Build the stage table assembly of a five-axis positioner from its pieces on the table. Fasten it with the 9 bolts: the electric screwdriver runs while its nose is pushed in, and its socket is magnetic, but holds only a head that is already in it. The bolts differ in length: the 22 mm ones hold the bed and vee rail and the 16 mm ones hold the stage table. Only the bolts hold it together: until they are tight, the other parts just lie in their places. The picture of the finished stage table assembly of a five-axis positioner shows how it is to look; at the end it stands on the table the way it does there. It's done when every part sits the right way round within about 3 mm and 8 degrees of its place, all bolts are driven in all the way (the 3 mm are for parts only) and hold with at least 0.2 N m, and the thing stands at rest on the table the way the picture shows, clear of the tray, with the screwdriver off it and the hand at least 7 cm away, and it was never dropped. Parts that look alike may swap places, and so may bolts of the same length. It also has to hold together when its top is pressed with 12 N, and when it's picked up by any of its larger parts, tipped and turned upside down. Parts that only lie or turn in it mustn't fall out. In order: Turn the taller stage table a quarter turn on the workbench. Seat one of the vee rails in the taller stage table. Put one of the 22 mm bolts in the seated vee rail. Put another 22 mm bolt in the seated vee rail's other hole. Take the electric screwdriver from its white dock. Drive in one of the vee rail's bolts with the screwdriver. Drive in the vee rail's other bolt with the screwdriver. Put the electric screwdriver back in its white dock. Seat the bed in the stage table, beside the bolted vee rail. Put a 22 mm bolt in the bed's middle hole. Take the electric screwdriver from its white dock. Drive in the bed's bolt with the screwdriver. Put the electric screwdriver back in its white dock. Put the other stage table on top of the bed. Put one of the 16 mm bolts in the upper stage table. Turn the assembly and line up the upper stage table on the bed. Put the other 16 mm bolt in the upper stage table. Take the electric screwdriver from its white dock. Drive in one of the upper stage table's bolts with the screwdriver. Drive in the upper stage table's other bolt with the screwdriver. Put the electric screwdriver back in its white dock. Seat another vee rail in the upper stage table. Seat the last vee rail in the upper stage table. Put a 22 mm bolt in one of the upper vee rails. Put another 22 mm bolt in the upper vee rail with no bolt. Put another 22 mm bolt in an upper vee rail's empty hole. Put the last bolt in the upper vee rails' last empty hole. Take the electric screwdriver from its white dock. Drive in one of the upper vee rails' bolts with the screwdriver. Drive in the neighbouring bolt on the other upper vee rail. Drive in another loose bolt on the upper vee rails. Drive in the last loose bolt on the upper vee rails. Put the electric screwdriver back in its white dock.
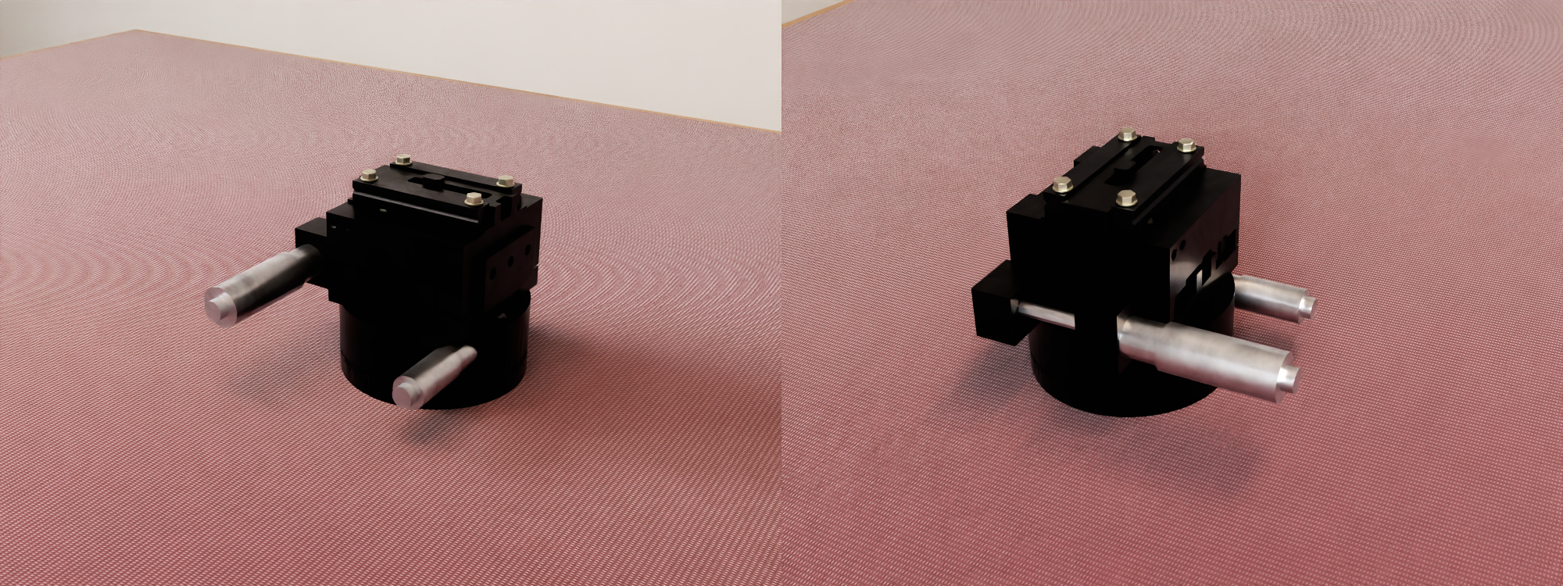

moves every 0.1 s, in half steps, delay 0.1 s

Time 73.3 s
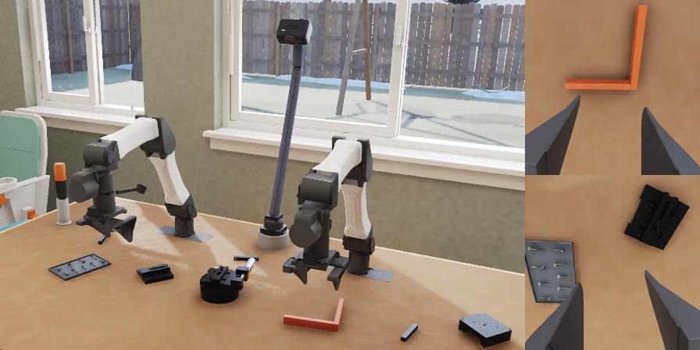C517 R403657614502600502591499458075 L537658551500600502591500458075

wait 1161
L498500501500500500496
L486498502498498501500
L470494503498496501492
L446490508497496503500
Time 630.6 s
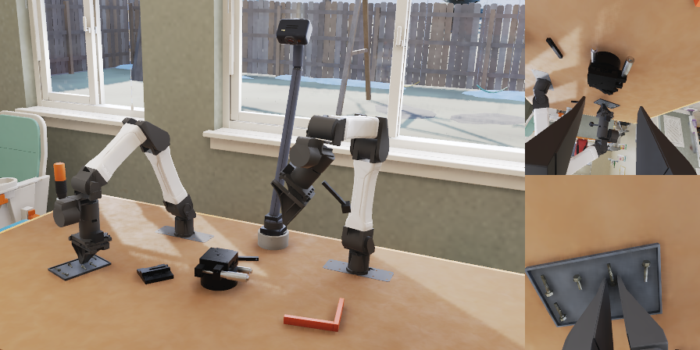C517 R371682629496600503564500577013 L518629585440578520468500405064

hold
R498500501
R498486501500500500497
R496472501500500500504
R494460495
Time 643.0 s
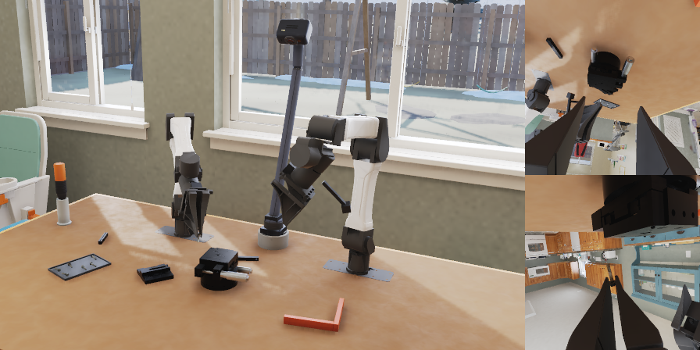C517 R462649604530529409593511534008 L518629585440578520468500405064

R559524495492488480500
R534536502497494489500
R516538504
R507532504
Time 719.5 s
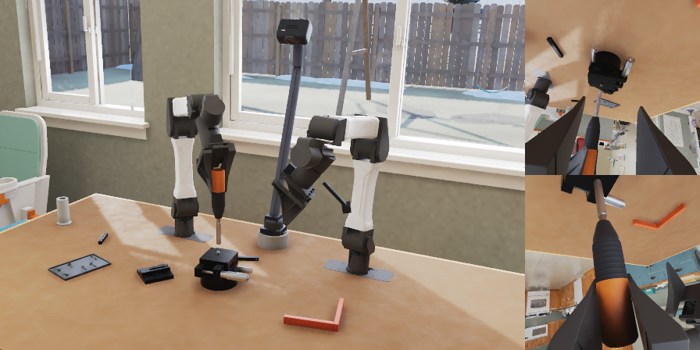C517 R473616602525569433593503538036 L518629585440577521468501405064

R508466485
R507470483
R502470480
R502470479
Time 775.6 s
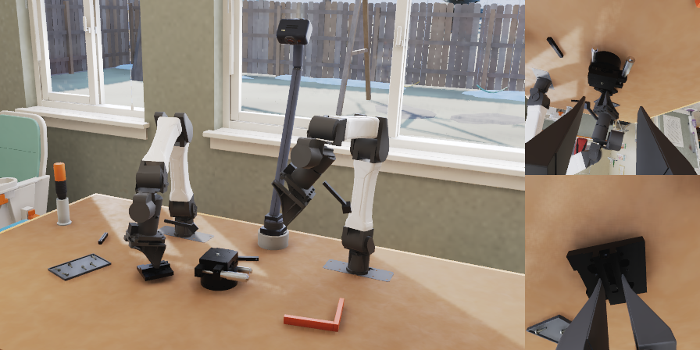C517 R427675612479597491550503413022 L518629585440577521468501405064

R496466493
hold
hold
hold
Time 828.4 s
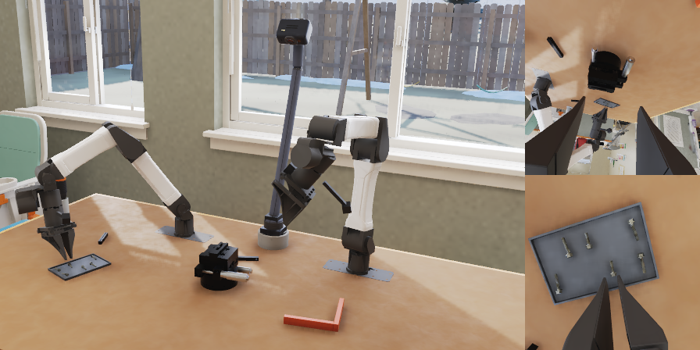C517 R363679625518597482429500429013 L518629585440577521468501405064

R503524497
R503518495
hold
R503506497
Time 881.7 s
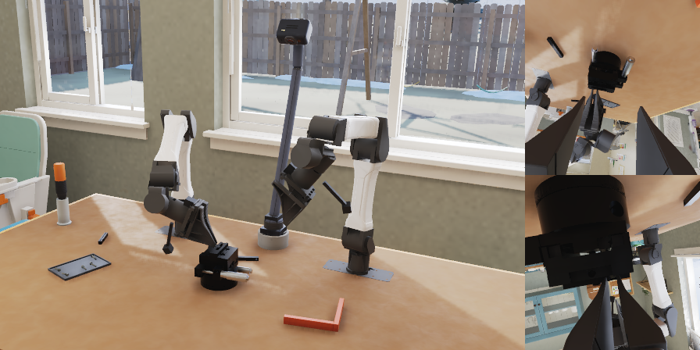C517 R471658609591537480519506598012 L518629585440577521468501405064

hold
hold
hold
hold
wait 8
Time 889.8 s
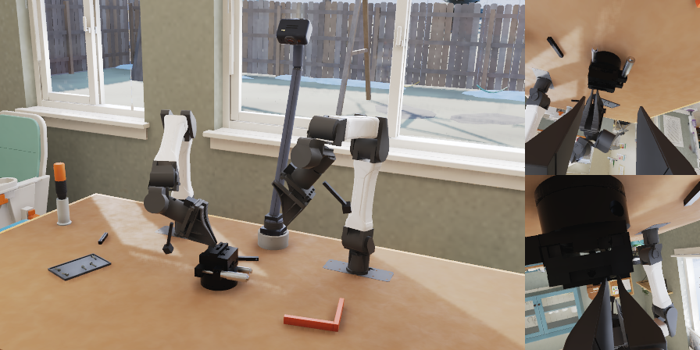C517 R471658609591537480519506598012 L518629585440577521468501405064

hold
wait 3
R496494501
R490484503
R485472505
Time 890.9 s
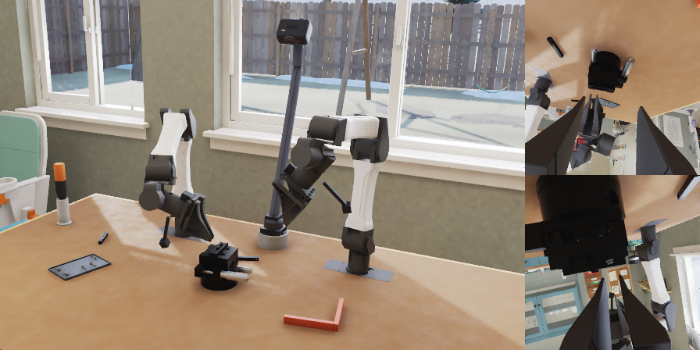C517 R468653610591538481519504598017 L518629585440577521468501405064

R488484502532510515506
R492496500537514518500
R498500501539516519504
R501500502538518522500
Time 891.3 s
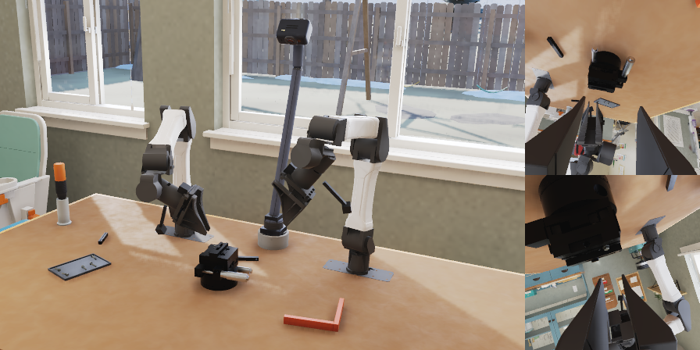C517 R466649611586548483525489596023 L518629585440577521468501405064

R502500501538518522504
R501498502536520522500
R501498502536522522503
R502496501534524523500
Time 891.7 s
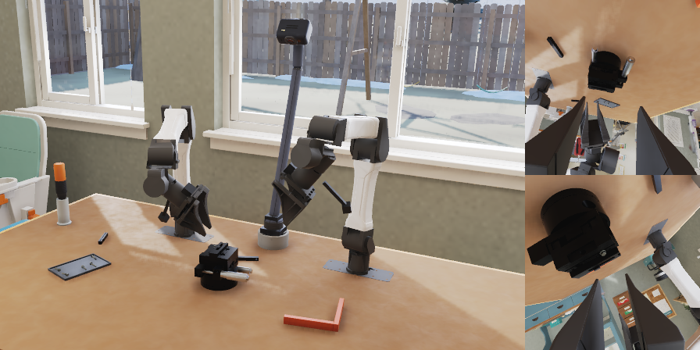C517 R466649611578561487537472589031 L518629585440577521468501405064

R502494499532524524500
R502494499530526524500
R502494499528528525500
R504494499527530525500
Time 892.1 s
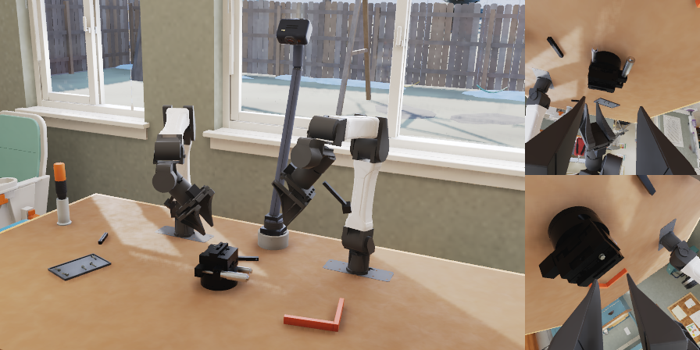C517 R466648611567573489553462576034 L518629585440577521468501405064

R504492499527532525500
R505494496525532526500
R505496496522534525500
R507498496518534526500
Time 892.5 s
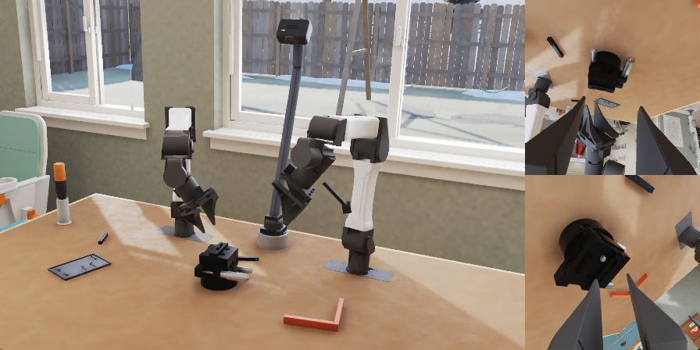C517 R466647611554584491571461558034 L518629585440577521468501405064

R507498496516536526500
R508500493514536527500
R508500491512538526500
R510502491509538524500
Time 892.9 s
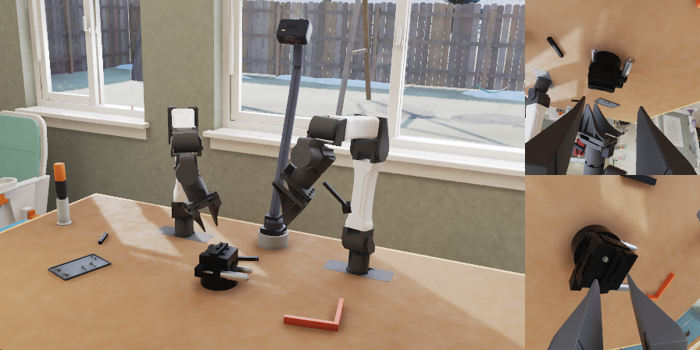C517 R468647611538592490587468538034 L518629585440577521468501405064

R510502491508540525500
R511502488505540524500
R510500486501540525500
R512500484499540523500
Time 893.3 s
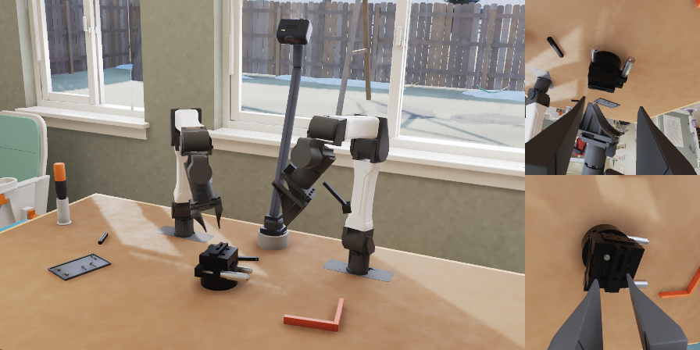C517 R469647609522597488597480515034 L518629585440577521468501405064

R512500484496540522500
R513500481494542523500
R515500481492542521500
R516508483491534517500
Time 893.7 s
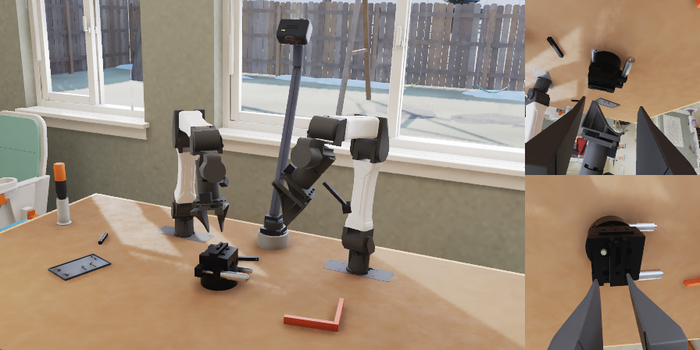C517 R471647606505598483599494491034 L518629585440577521468501405064

R512520486493526512500
R509528489496516507500
R505532494
R502528499
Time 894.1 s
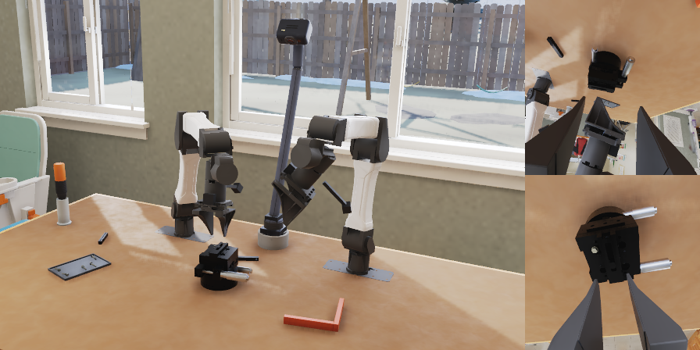C517 R473649604493598479597501474034 L518629585440577521468501405064

R502518501
hold
hold
hold
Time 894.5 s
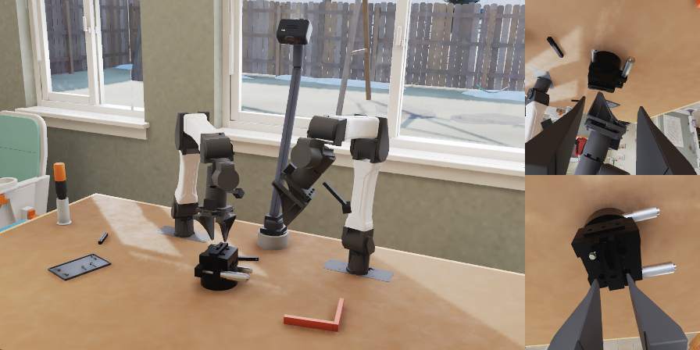C517 R473652604493598479596501473034 L518629585440577521468501405064

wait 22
R502510499
R502518499
R501522502
R501524502
R500522500
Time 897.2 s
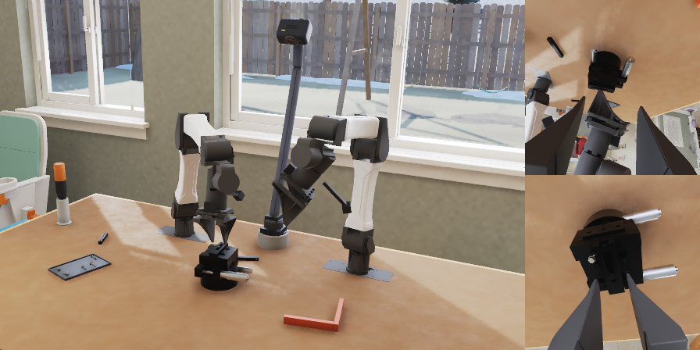C517 R473654604493598480596501473034 L518629585440577521468501405064

R500518500
R500510500
hold
R502502499
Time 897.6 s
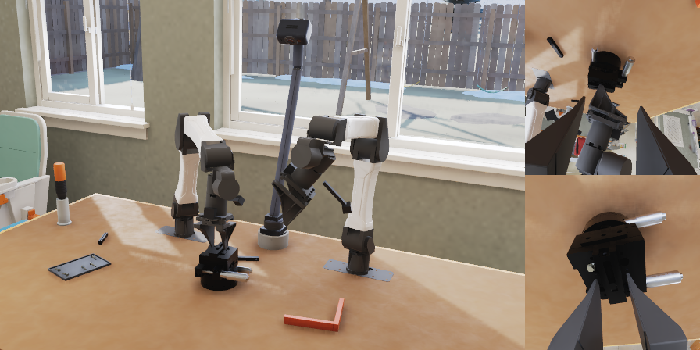C517 R473658604493598480596502473034 L518629585440577521468501405064

hold
hold
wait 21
R500498500498500501466
hold
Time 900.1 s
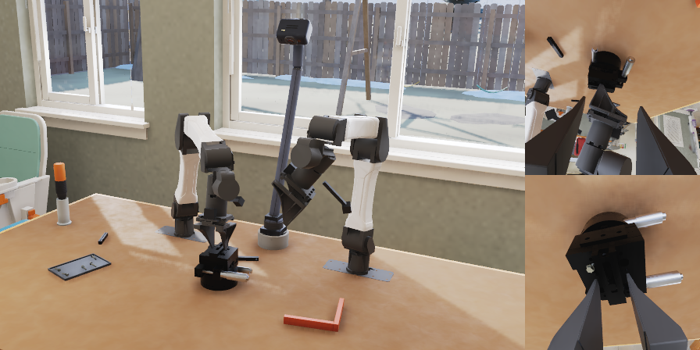C517 R473658604493598480596502473032 L518629585440577521468501405064

hold
hold
R505502503500494500500
R514508510505482496500
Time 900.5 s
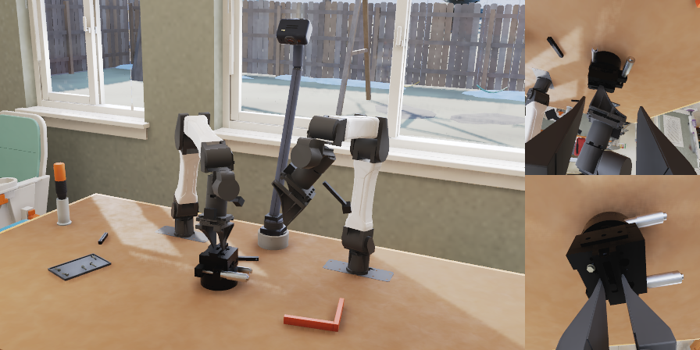C517 R473658604493598480596502473022 L518629585440577521468501405064

R520512517509472495500
R526514523510462493500
R534514529512454490500
R544514535513444488500
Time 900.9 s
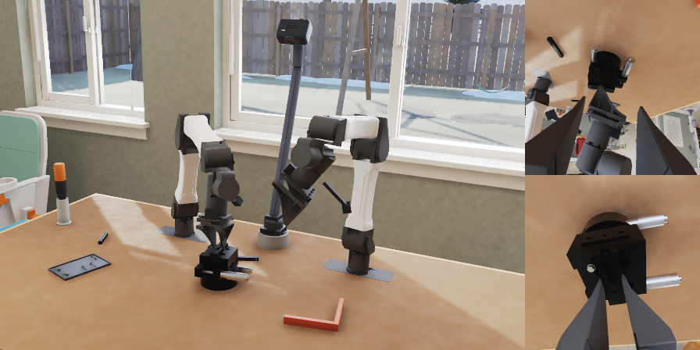C517 R474658604495598479598501480023 L518629585440577521468501405064

R550514539515444487500
R556514546518444484500
R559514549519444482500
R559514551519442482500
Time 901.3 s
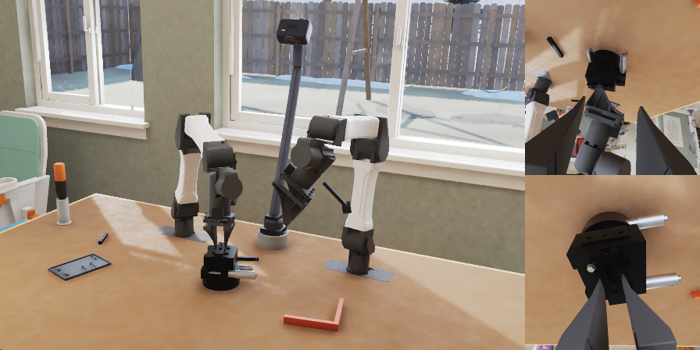C517 R476658604499598478600501501023 L518629585440577521468501405064

R559514555520442483500
R559516557520440483500
R560516559522440483500
R559516564524440484500
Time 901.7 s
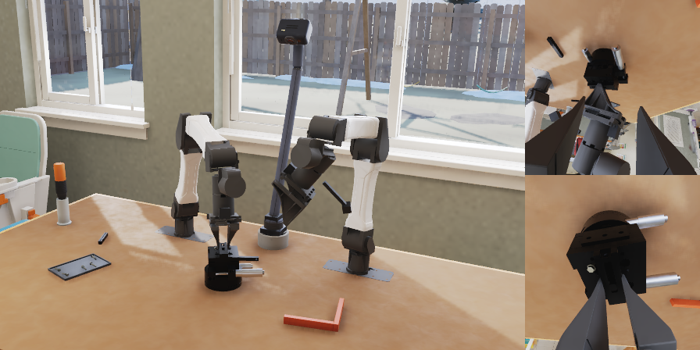C517 R477658603504597476598501521023 L518629585440577521468501405064

R558516566524440484500
R558516568524442484500
R556516573527442486500
R556516575529442487500
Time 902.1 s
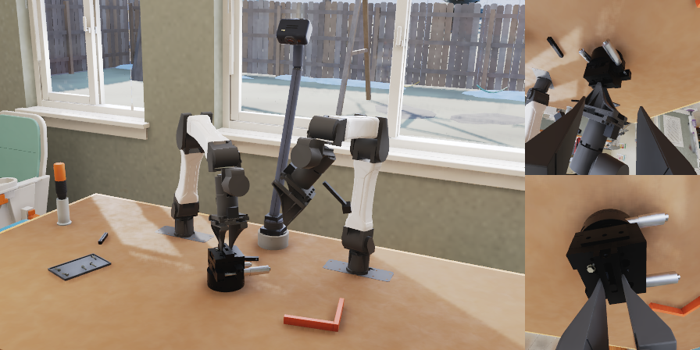C517 R479658602509597476591502542023 L518629585440577521468501405064

R556514579529444487500
R554514582531446486500
R553514586532448488500
R553514591534450490500
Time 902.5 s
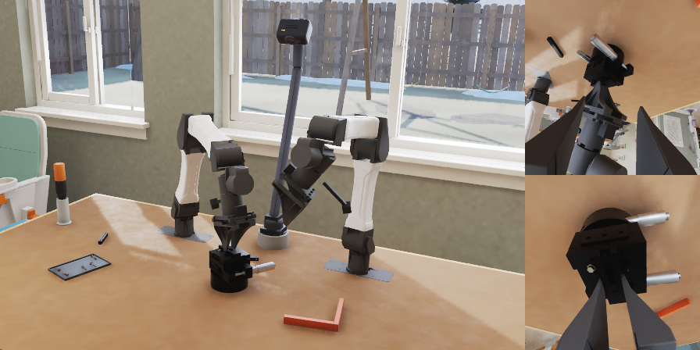C517 R482658601514596476578504562023 L518629585440577521468501405064

R549514594536454489500
R546516595536458489500
R542516596539468490500
R538518597541476492500
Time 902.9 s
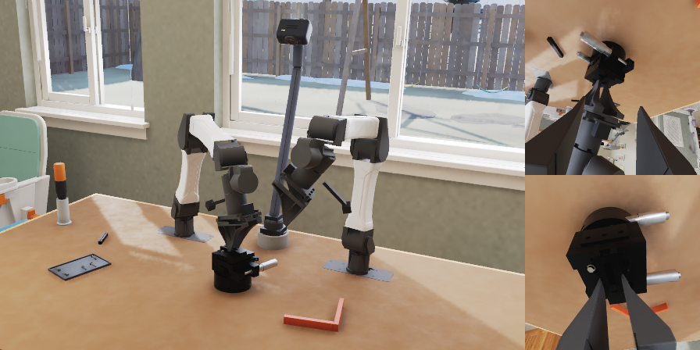C517 R484657601518595476565507576022 L518629585440577521468501405064

hold
hold
hold
hold
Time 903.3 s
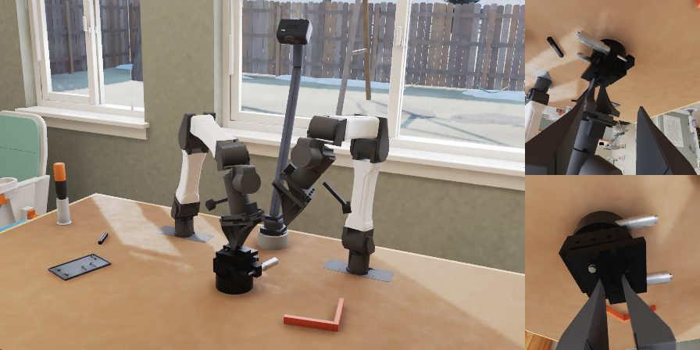C517 R487658605521596482560502580023 L518629585440577521468501405064

hold
hold
hold
R505514543522500497500
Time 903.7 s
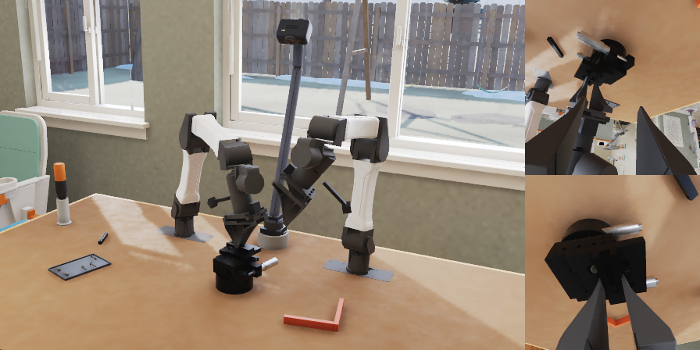C517 R488658607521597485558500581022 L518629585440577521468501405064

R498510521512502498500
R489506499502504501500
R484502476492506502500
R479498458485508505515
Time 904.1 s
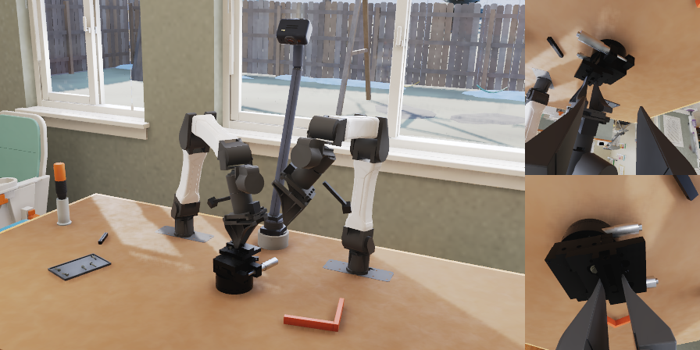C517 R487657606521596484559501581022 L518629585440577521468501405064

R485498463486508502512
hold
hold
R496498495
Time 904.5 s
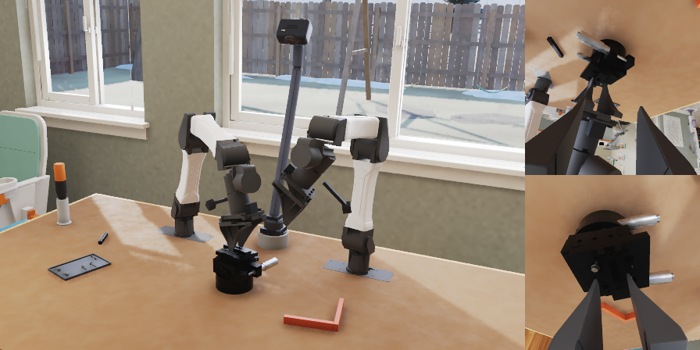C517 R485657601519595477562507578034 L518629585440577521468501405064

R496486493
R494474494
R493466492
R495464491
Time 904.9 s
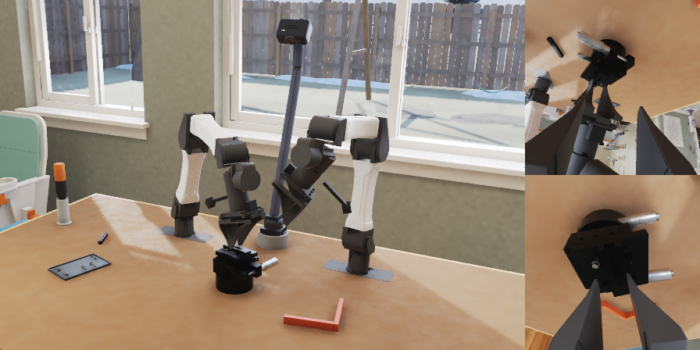C517 R485655601519595477562507578034 L518629585440577521468501405064

R496470495498502501500
R498478499
R498490499
hold
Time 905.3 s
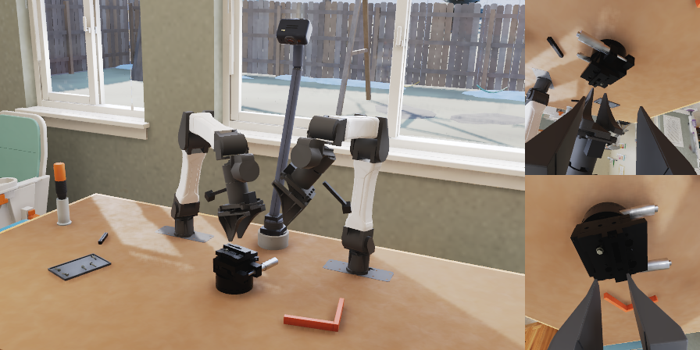C517 R484650601519595476563507578034 L518629585440577521468501405064

hold
hold
hold
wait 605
R498502501501500502505
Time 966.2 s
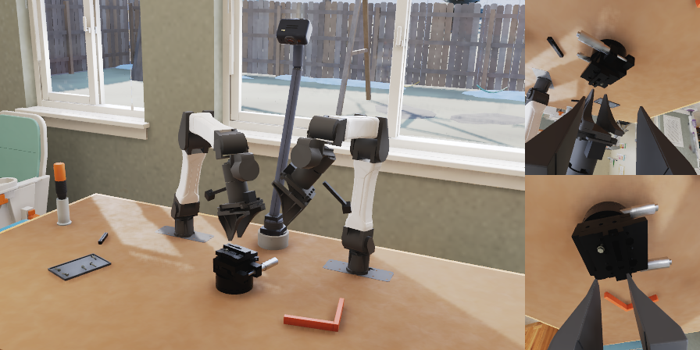C517 R484649600519595476563507578034 L518629585440577521468501405064

R504506505502500508500
R507510510504498513497
R510514514505498515500
R510512514504498513500
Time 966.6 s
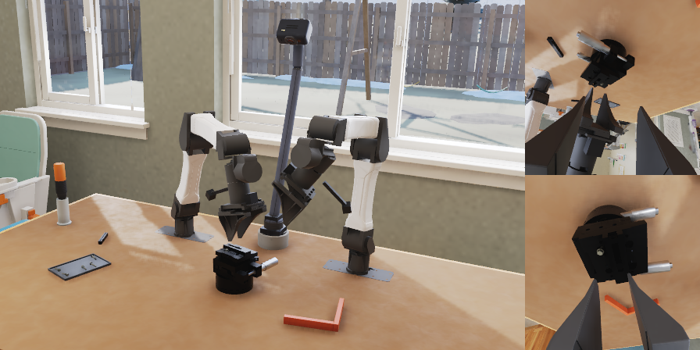C517 R485650601515596477562509578036 L518629585440577521468501405064

R507508508
hold
R502502501501500502500
hold
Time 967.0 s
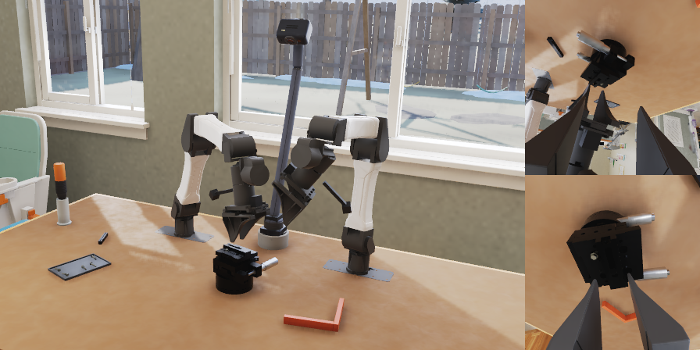C517 R486651603511597478561511579036 L518629585440577521468501405064

hold
R500500500501500502500
hold
hold
hold
R502502499
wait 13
R500506500
R498512501
R498520501
